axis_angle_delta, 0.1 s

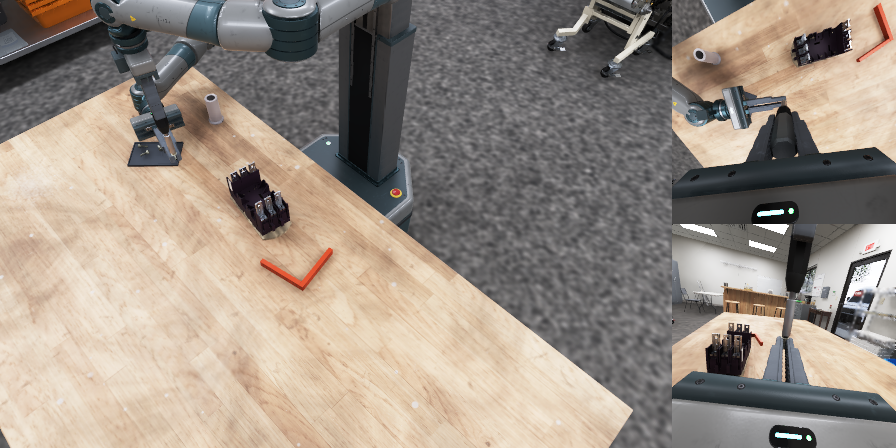R 680 37 153, 26 97 -1, 97 -26 0, 6. L 682 41 312, 0 0 -100, 26 97 0, 29. Base. Camera 1005 968 1083, -41 -42 -81, -72 70 0

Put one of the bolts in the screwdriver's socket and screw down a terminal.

right position: -0.1 -0.2 0.3; rotation: 0.99 -0.08 0.08 0.6; gripper: 0.7
left position: 0.0 0.1 -0.3; rotation: 0.94 -0.34 -0.07 0.2; gripper: 0.0
base: 0.0 0.0 0.0
